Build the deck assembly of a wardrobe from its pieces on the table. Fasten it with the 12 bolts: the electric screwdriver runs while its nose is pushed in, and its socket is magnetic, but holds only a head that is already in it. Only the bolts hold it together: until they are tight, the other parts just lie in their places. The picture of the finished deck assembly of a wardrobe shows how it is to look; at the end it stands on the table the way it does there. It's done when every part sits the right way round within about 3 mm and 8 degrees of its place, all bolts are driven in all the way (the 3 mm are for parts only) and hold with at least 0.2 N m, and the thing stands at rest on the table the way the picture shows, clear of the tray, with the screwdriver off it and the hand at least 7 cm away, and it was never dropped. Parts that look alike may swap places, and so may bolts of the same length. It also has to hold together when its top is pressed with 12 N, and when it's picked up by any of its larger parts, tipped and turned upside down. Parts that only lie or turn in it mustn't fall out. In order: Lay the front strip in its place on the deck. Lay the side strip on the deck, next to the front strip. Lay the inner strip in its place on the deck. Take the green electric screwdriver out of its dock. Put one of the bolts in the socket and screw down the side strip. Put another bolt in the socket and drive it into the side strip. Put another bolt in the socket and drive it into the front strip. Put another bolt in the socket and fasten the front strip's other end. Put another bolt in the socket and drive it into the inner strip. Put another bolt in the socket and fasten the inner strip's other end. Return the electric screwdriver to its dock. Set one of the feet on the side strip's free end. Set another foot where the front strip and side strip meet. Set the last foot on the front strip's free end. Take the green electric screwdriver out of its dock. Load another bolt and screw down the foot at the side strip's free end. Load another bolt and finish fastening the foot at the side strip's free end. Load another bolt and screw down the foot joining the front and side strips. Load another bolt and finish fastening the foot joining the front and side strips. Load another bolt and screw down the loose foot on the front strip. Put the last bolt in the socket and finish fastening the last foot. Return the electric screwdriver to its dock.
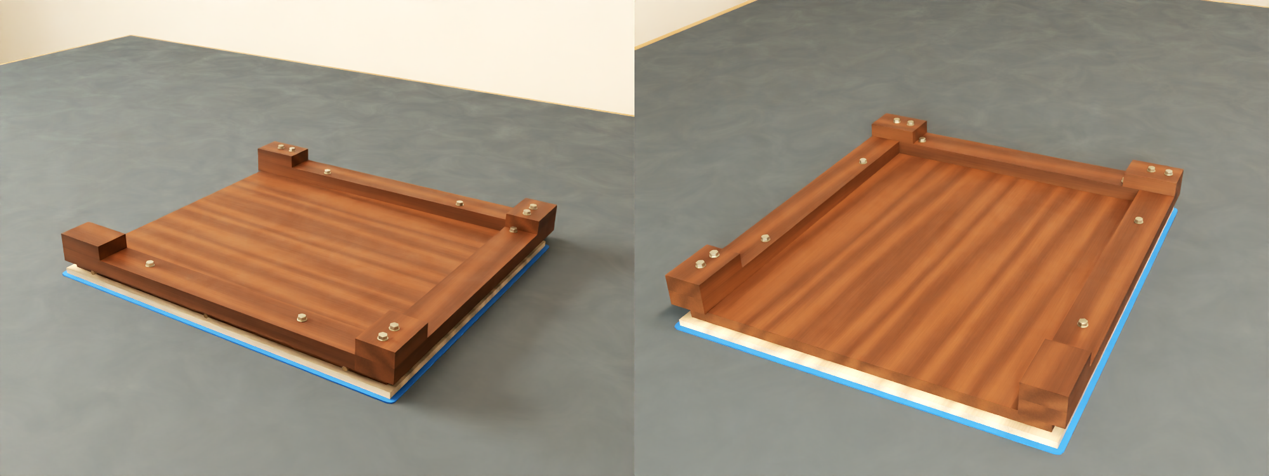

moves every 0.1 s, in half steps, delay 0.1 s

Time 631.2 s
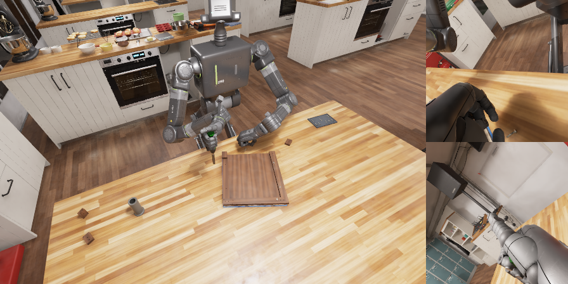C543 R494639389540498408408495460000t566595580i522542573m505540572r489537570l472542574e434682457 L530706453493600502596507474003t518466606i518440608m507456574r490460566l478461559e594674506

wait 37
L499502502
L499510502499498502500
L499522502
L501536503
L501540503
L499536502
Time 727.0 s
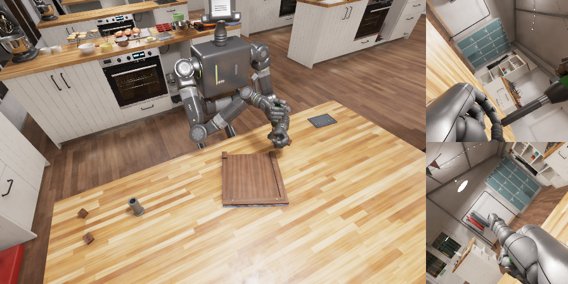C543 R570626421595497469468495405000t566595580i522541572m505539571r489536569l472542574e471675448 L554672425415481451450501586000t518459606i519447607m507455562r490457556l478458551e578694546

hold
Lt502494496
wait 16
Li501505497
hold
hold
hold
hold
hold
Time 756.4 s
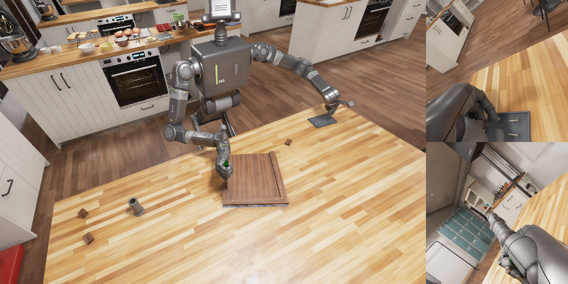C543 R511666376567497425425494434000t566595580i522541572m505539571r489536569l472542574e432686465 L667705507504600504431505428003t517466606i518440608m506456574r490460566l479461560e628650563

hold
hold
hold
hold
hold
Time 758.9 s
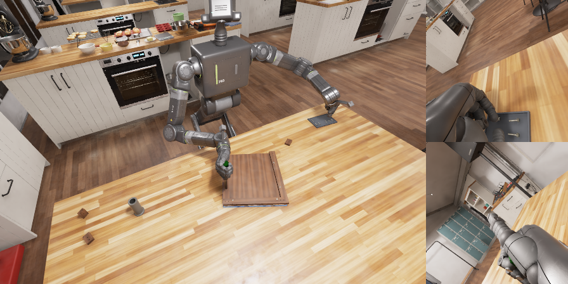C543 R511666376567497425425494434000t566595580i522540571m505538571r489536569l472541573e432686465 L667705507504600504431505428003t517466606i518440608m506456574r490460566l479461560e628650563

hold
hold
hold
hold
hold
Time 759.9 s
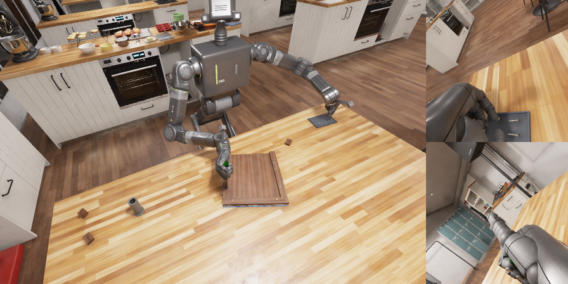C543 R511666376567497425425494434000t566595580i522540571m505538571r489536569l472541573e432686465 L667705507504600504431505428003t517466606i518440608m506456574r490460566l479461560e628650563

hold
hold
hold
hold
hold
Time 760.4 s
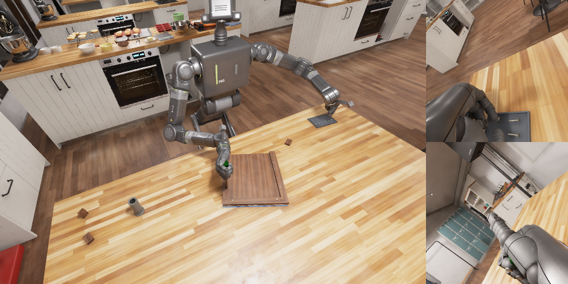C543 R511666376567497425425494434000t566595580i522540571m505538571r489536569l472541573e432686465 L667705507504600504431505428003t517466606i518440608m506456574r490460566l479461560e628650563

hold
hold
hold
hold
hold
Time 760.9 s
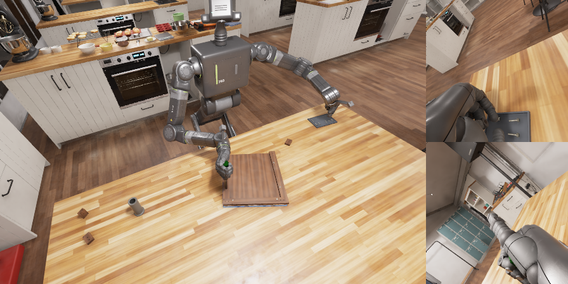C543 R511666376567497425425494434000t566595580i522540571m505538571r489536569l472541573e432686465 L667705507504600504431505428003t517466606i518440608m506456574r490460566l479461560e628650563

L497504497502498501500
R498502499 L498514495503496499500
R498494499 L498530495503494499500e496514485
R498486499 L497542497500494500500
R498480499 L497542497
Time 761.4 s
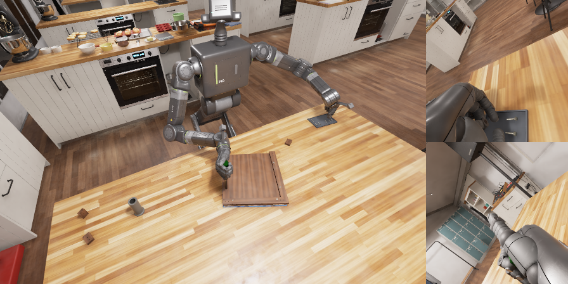C543 R511665376567497425425494434000t566595580i522540571m505538570r489536569l472541573e432686464 L667708507504600505433506426003t517466606i518440608m506456574r490460566l479461560e627652561

R500476500 L498534499500498500500
R500482500 L497522501
L497512501
L498504499
Rl500500498
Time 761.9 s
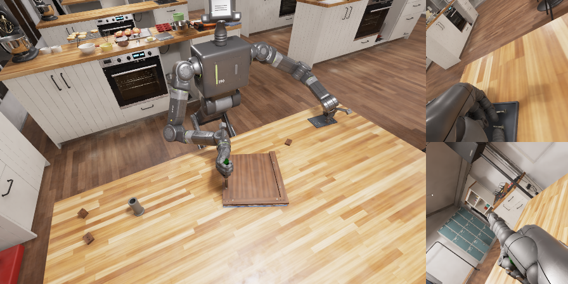C543 R511662376567496425425494434000t566595580i522540571m505538570r489536569l472541573e432685464 L666715506503600505434506425003t517466606i518440608m506456574r490460566l479461560e626655559

hold
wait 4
L497500501
hold
hold
L498500499
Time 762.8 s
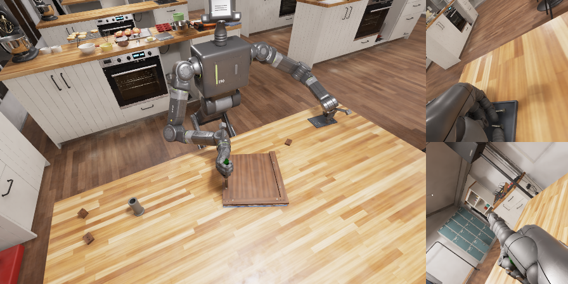C543 R511662376567496426425494434000t566595580i522540571m505538570r489536569l472541573e432685464 L666716506504600505434506425003t517466606i518440608m506456574r490460566l479461560e625655559

hold
L498502499t500498500i500502500
Lt500498499i500503498
Lt501495498i501505497m500500497r500500497l500500498
Lt500494497i501506496
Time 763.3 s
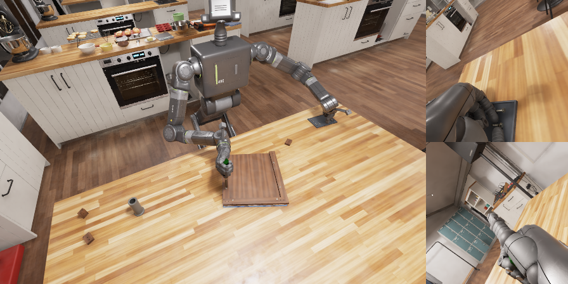C543 R511662376567496426425494434000t566595580i522540571m505538570r489536569l472541573e432685464 L666716506504600505434506425000t518464605i518442607m506456574r490460566l479461560e625655559

Lt500496499i500504499m500500497r500500497l501500497
Lt500497499i500503499m500500497r500500497
L499500502m500500497r500500497l501499497
Lt500497499i500503499m500500497r500500497
Lm500500497r500500497l500500498
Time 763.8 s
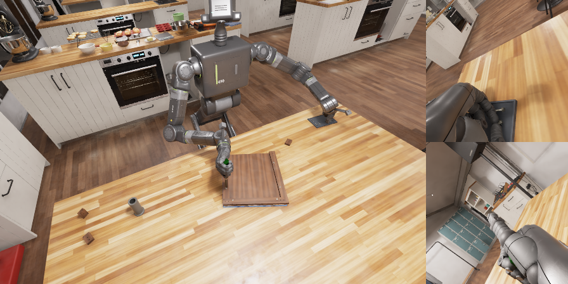C543 R511662375567496426425494434000t566595580i522540571m505538570r489536569l472541573e432685464 L666717506504600505434506425000t518460604i519446605m506456569r490460561l479460555e625655559

Lt500498500i500503500m500500497r500500497l500500498
Lm500500497l500500498
L498502499t501496498i501504498m500500497r499499498l500499498
L498502499m500499498
Lt501495498i501505498m500499498l500499499
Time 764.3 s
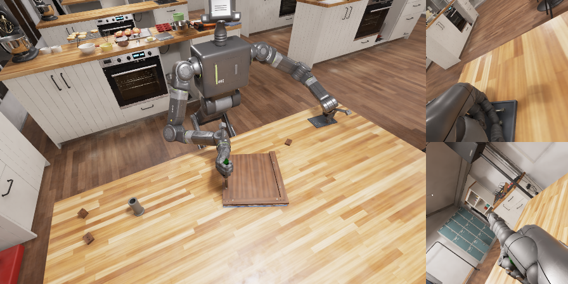C543 R511662376567496426425494434000t566595580i522540571m505538570r489536569l472541573e432685464 L666717506504600505434506425000t518460604i519446606m507456564r490460558l479460552e625655559

L498500499r500499499l500499499
hold
Lr500499499
Lr500499499
Lr500498499
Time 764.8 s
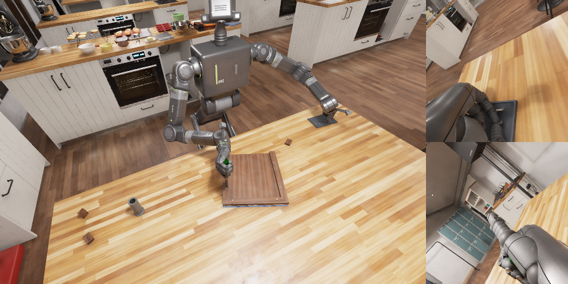C543 R511662376567496426425494434000t566595580i522540571m505538570r489536569l472541573e432685464 L666716506504600505434506425000t518460605i519447606m507455563r490458556l478458551e625655559

hold
L498502499
hold
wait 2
Le442590491
hold
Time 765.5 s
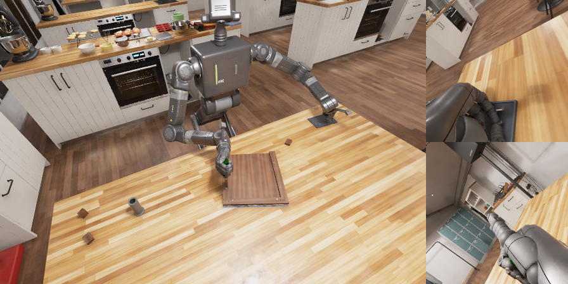C543 R511662376567496426425494434000t566595580i522540571m505538570r489536569l472541573e432685464 L666716506504600505434506425000t518460605i519447607m507455563r490457556l478458551e625656559

L497500507i501505497
L498492508
L499480502t500496499
L499466502
L499460502
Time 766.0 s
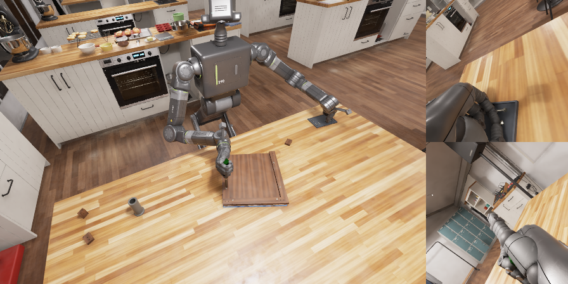C543 R511662375567496426425494434000t566595580i522540571m505538570r489536569l472541573e432686463 L666715506503600505434506425000t518460605i520447607m507455563r490457556l478458551e618666558

L498464499
L498478499t500496498
L498490499
hold
hold
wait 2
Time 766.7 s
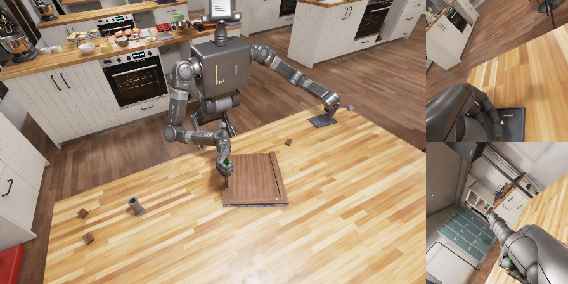C543 R511662375567496426425494434000t566595580i522540571m505538570r489536569l472541573e432686463 L666709506504600505434506425000t518459605i520447607m507455563r490457556l478458551e620664559

hold
hold
hold
hold
hold
hold
hold
hold
hold
hold
hold
Li501505496
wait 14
Lt500496499
hold
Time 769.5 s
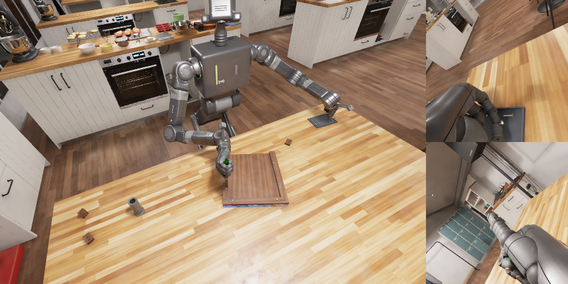C543 R511662375567496426425494434000t566595580i522540571m505538570r489536569l472541573e432686463 L666709506504600505434506425000t518459605i520447607m507455563r490457556l478458551e620665559

hold
hold
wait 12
Li501506496
hold
hold
